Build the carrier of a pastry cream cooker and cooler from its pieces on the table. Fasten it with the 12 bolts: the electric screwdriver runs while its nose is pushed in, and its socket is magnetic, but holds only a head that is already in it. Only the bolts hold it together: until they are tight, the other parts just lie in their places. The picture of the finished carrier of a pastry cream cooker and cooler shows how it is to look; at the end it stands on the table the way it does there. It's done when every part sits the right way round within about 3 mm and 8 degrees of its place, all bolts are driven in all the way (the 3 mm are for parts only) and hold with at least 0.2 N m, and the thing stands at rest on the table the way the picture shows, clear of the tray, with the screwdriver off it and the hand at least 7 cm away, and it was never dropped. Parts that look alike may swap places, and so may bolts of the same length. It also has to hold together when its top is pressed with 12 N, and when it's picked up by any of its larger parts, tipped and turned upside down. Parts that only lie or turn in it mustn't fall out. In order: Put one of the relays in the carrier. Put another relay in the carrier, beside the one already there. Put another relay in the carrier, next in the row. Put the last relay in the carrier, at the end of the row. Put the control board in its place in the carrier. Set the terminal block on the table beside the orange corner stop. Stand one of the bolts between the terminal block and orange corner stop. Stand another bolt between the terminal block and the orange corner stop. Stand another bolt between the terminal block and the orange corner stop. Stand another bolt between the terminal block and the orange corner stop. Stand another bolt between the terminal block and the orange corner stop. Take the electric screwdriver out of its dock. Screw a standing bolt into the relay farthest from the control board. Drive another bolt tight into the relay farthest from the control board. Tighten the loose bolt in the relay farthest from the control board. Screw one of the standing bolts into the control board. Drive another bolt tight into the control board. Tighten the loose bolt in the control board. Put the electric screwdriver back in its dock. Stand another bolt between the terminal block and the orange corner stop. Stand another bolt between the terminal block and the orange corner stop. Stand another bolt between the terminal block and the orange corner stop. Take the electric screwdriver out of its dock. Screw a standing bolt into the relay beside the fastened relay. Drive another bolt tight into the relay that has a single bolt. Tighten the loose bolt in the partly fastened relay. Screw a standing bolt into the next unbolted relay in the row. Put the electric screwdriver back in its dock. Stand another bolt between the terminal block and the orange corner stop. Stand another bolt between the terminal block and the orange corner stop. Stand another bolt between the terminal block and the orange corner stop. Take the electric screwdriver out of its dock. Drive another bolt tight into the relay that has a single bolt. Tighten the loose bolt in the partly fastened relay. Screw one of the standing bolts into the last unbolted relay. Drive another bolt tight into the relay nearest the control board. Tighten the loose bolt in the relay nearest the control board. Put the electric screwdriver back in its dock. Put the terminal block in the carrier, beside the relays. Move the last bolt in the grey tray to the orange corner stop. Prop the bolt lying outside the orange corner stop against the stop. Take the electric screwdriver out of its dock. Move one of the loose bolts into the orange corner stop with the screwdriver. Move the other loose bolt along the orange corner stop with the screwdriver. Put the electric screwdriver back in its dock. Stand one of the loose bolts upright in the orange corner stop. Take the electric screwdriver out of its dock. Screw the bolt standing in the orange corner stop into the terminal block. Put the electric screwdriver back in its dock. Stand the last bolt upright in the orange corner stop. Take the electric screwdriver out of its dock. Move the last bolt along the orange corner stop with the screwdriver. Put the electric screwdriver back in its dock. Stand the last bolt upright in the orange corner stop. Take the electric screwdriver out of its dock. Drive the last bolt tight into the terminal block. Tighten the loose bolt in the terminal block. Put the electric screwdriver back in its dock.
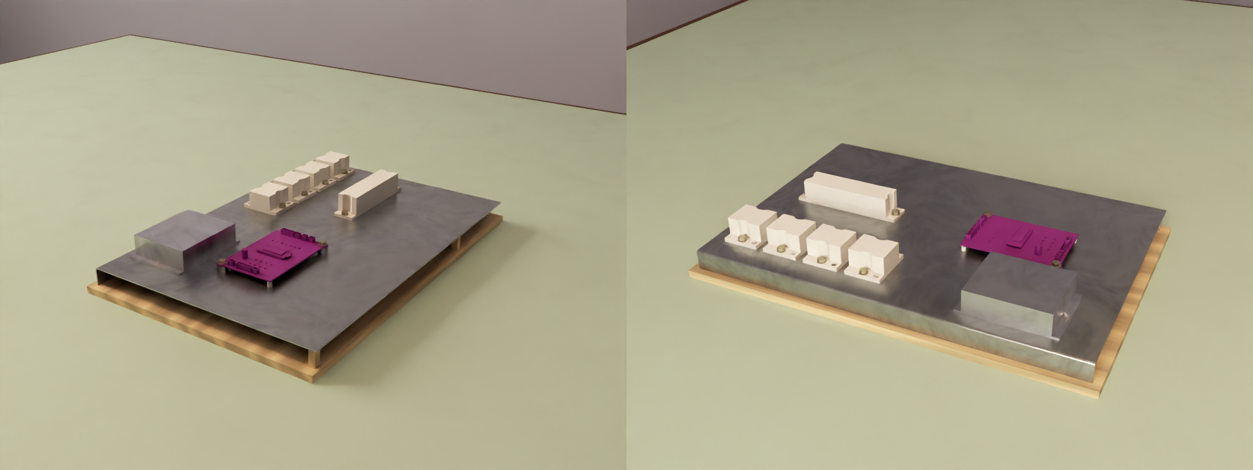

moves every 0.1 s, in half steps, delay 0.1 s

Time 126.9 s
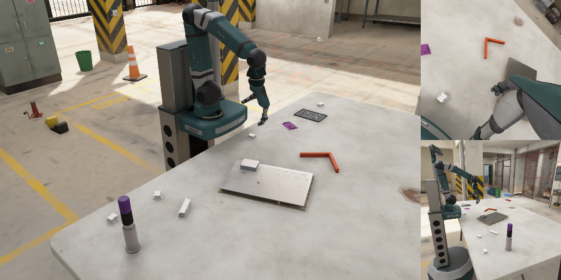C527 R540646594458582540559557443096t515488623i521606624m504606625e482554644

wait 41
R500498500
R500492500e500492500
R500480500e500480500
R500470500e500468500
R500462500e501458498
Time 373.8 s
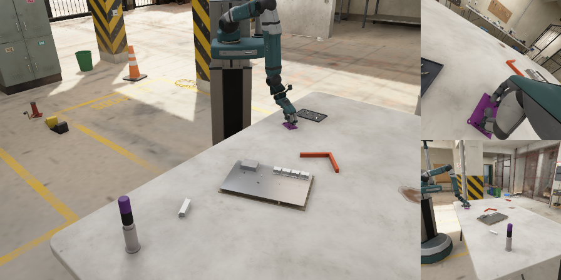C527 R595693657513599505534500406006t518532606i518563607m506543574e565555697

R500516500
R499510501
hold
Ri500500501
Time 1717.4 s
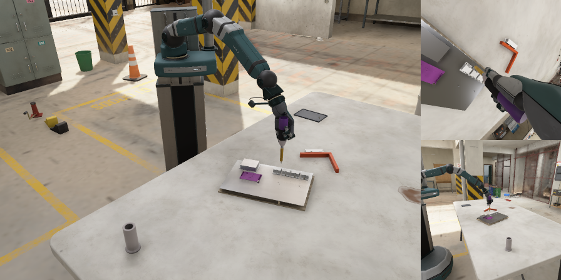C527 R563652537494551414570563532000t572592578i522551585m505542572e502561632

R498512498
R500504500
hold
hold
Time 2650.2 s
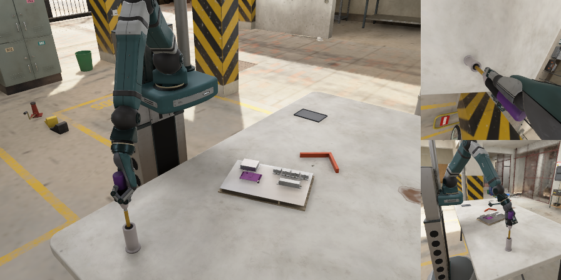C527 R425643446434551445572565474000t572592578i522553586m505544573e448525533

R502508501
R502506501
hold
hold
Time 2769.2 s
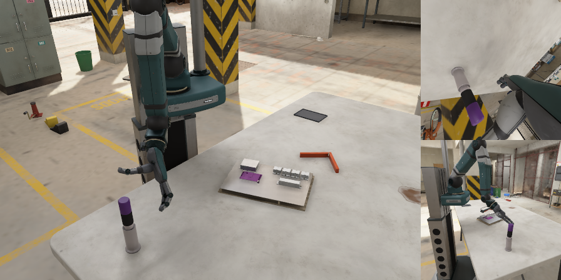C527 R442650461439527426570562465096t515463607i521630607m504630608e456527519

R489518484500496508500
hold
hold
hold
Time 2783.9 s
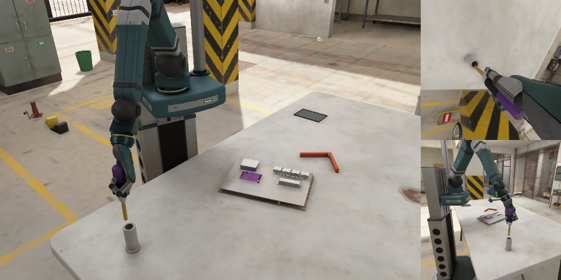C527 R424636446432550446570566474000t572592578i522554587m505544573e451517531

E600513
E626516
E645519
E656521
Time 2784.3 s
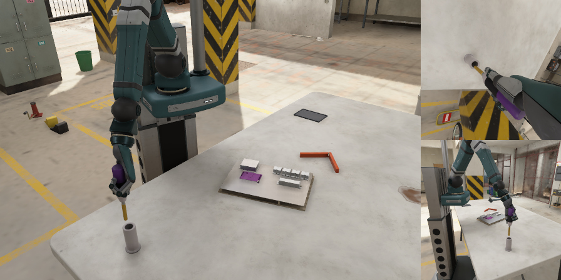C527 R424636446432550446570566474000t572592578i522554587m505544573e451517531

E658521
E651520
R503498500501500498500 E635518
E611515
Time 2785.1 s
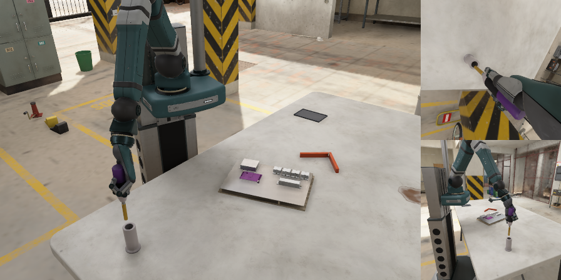C527 R424636446432550446570566474000t572592578i522554587m505544573e451517531

hold
hold
hold
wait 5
R519500499502496499500
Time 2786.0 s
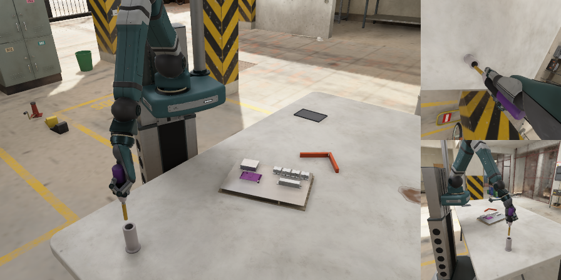C527 R424636446432550446570566474000t572592578i522554587m505544573e451517531

R546502498502490499500
R573504496499486498500
R594506495499482498500
R604508494499478498500
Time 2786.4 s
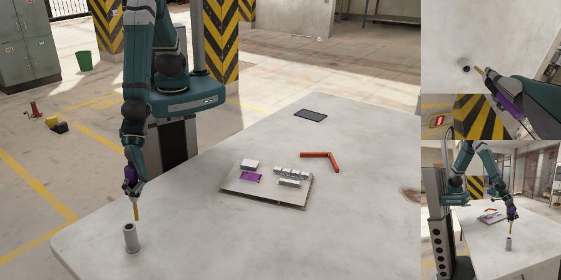C527 R436636445437550441572566479000t572592578i522554587m505544573e454517531

R609510496501478497500
R611510502501478497500
R612510508501478497500
R612508514499476498500
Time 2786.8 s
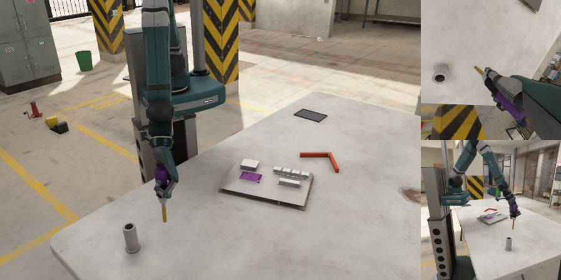C527 R458639445447551432575566491000t572592578i522554587m505544573e462518530

R609508518499476498500
R608508520501478497500
R608510522502478499500
R609510524502476499500
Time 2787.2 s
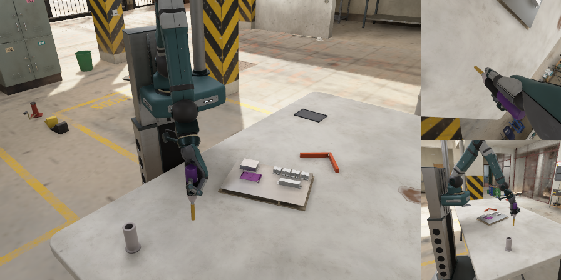C527 R483641448461551423575566505000t572592578i522554587m505544573e473519530

R607510529502476499500
R606508533501478497500
R607508535501478497500
R608508539501476497500
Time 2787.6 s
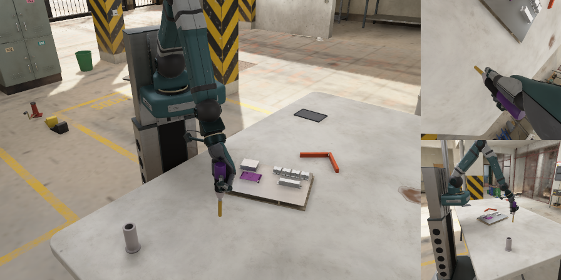C527 R505643454474551418574565517000t572592578i522554587m505544573e482520532

R606508544501476497500
R603508547501476497500
R598508547502478499500
R598508547502478499500
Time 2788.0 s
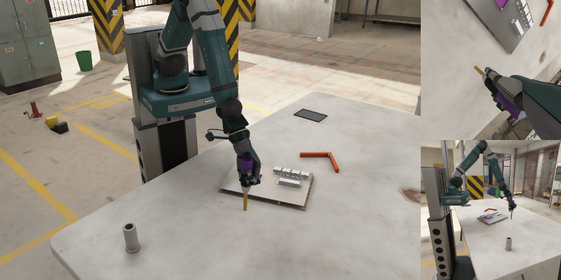C527 R524645462487551415571565528000t572592578i522553587m505544573e489521534

R599508549501478497500
R597508554501478497500
R594508557502478499500
R590510560502478499500
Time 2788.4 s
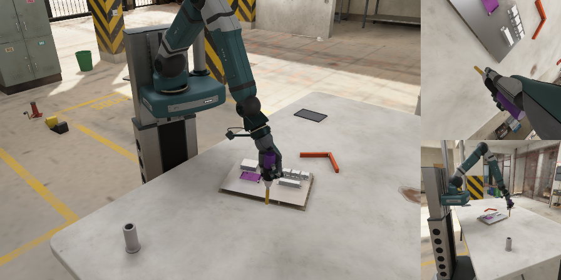C527 R547647473502551414565565540000t572592578i522553587m505544573e500524538

R590512565502478499500
R591510569501478497500
R590508571501478497500i500497495
R585510575502478499500
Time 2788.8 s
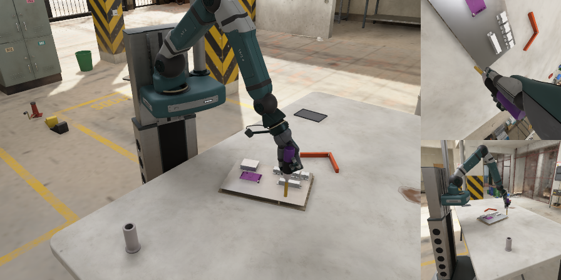C527 R564650485515551415559564549000t572592578i522553587m505544573e507526542

R583508576502478499500
R580508577502478499500
R578510578502480499500
R575510581502480499500
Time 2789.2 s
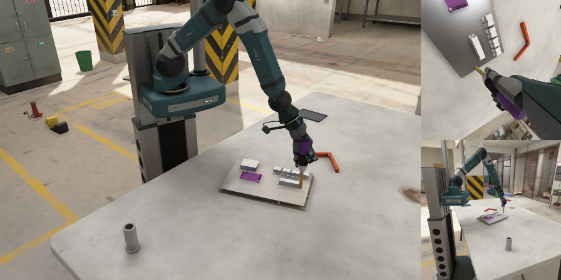C527 R584652502529551419550564558000t572592578i522553587m505544573e517530550

R570508585502480499500
R567506588502480499500
R565506589502480499500
R563508590502480499500
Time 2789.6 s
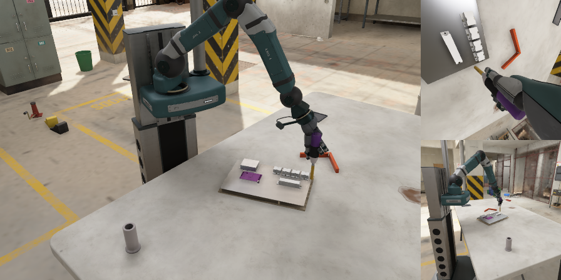C527 R597654517539551423542564564000t572592578i522553587m505544573e522532555

R560508593502480499500
R556510594502480499500
R559508596502482499500
R555508597502482499500
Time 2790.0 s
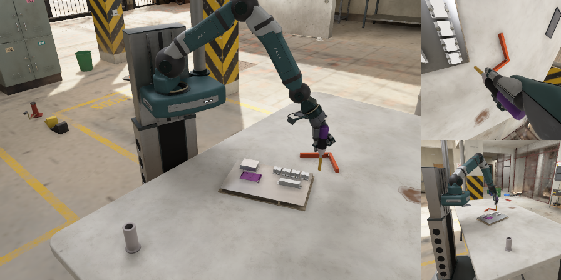C527 R612657538551551431532564570000t572592578i522553587m505544573e529537566

R552504600502482499500
R546506596503482501500
R539506588501484502500
R526512569502488499500
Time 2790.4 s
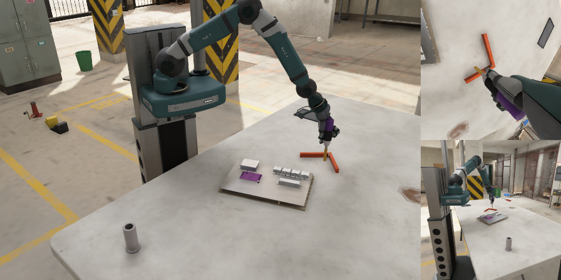C527 R621658556558551437524564573000t572592578i522553587m505544573e532540573

R513516546502492499500
R503514525
R500506511
R498500507
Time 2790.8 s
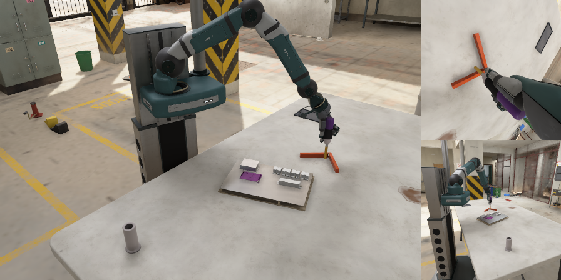C527 R624661564561551440520563575000t572592578i522553587m505544573e535544577

hold
hold
hold
R499498503501500502500
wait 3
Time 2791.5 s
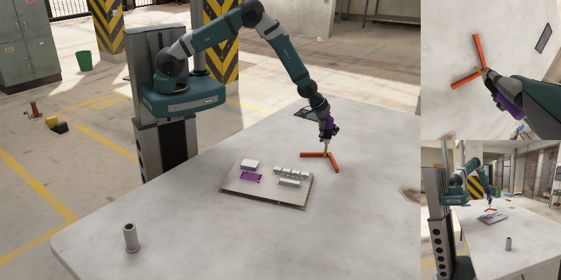C527 R624661564561552440520563575000t572592578i522553587m505544573e535544577

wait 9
R499504503
R497510503
R497512503
R497508503
R497504503
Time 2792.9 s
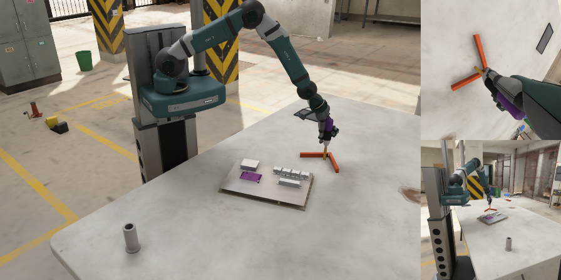C527 R624664564561552440520563575000t572592578i522553587m505544573e536546577

R497504503
hold
hold
Ri500497495
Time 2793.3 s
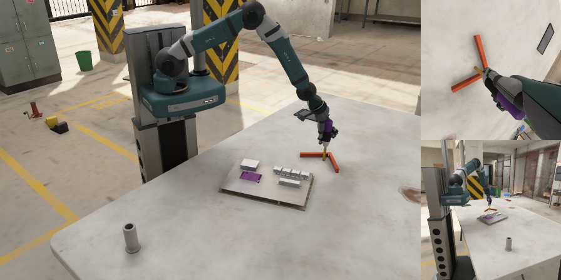C527 R623664564561552440520563575000t572592578i522553587m505544573e536546577

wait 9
R500502500
R502504499
hold
hold
R499502498
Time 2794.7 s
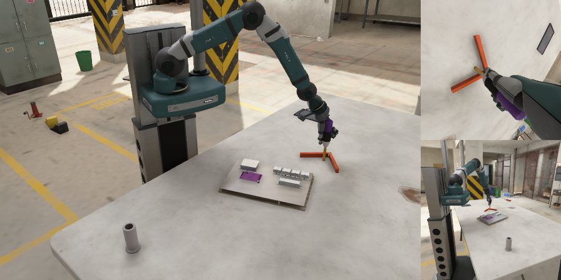C527 R624665564561552440520563575000t572592579i522552586m505544573e536546578

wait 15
R497498499
R494492502
R496492501
R498490501
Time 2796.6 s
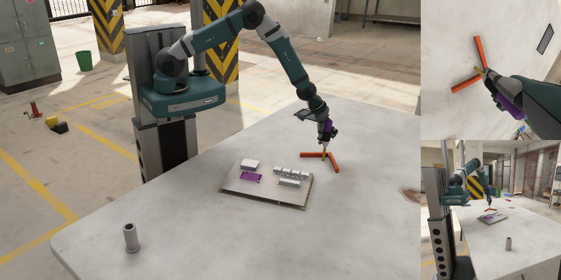C527 R623664565561552440520563575000t572592579i522552587m505544573e535545578

R498488501
R498484501
R499480503
R499476503
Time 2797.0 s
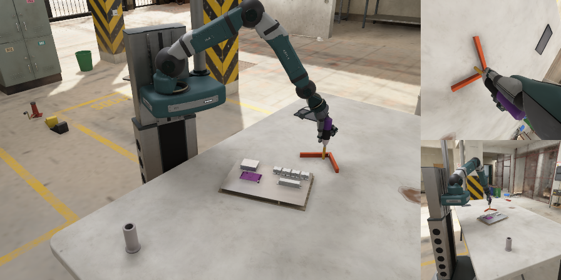C527 R623662564561552440520563575000t572592579i522552587m505544573e535544578

R501478502
R500482500
R500488500
hold
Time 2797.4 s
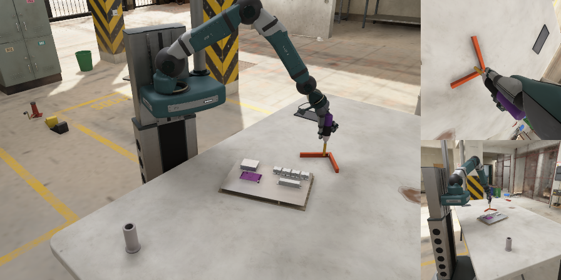C527 R623657564561552440520563575000t572592579i522552587m505544573e533541578

hold
hold
R499498503
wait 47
R504496505
R518490515501498502500
R532486522
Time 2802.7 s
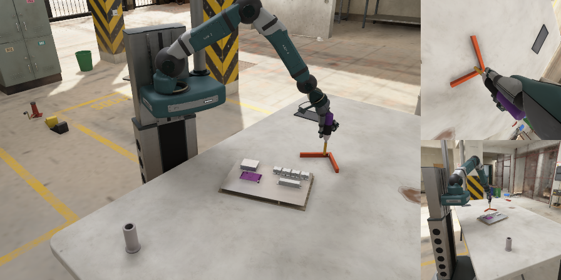C527 R625656565561552440519563575000t572592579i522552587m505544573e533541578

R539484526502498499500
R539486524502498499500
R529492521
R516496515
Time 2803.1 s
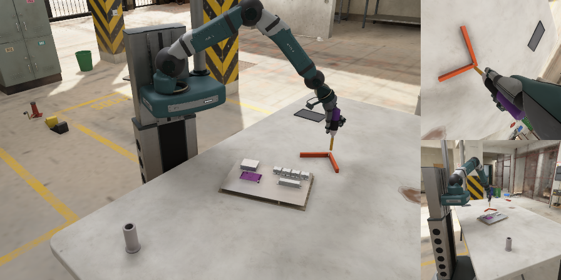C527 R633654570562552442518562576000t572592579i522552587m505544573e535544580

R507496508
R501498504500498500500
hold
hold
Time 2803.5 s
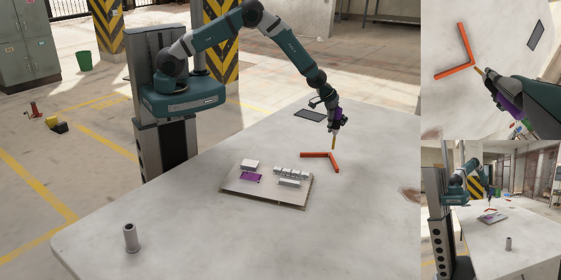C527 R634654571563552442518563576000t572592579i522552587m505544573e535545580

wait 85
R495500498503502501500
R492504490
R490508484501502502500
R489512483501502502500
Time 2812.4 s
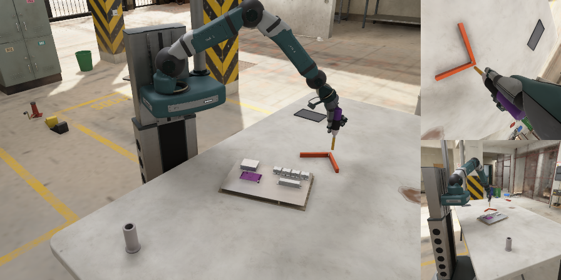C527 R633655569562552442519562576000t572592578i522552587m505544573e535545580

R491512486500502500500
R492510490502502499500
R496508495
R500506500
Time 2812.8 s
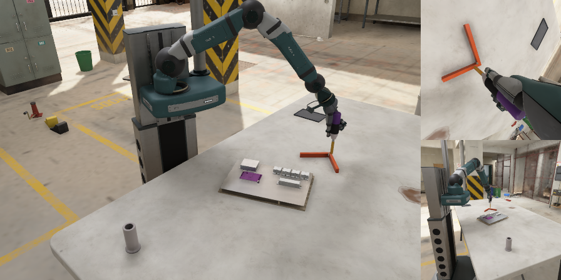C527 R631657566561552440520562575000t572592578i522552587m505544573e536545578

R501506502
R499504503
R499502503
hold
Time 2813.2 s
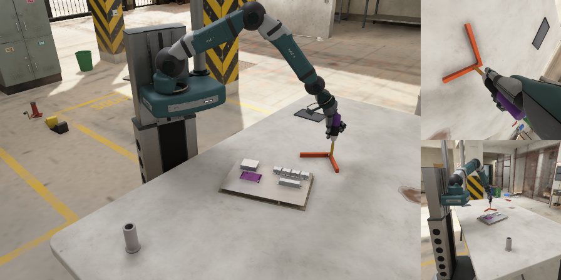C527 R631659566561552440520562575000t572592578i522552587m505544573e536547578

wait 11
R499500503
R499502503
hold
hold
hold
hold
hold
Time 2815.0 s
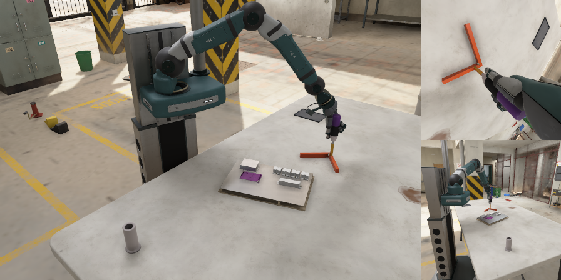C527 R631659566561553440520562576000t572592579i522552586m505544573e536547578

hold
hold
hold
hold
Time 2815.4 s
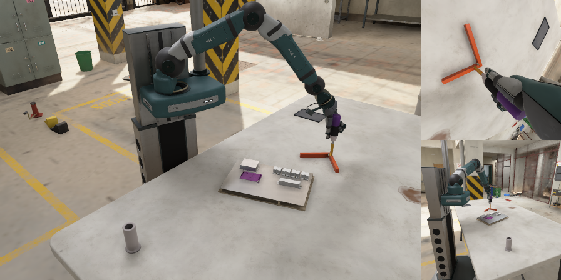C527 R631659566561553440520562576000t572592579i522552586m505544573e536547578

hold
R499500498500500500500
R499498498
R500492500
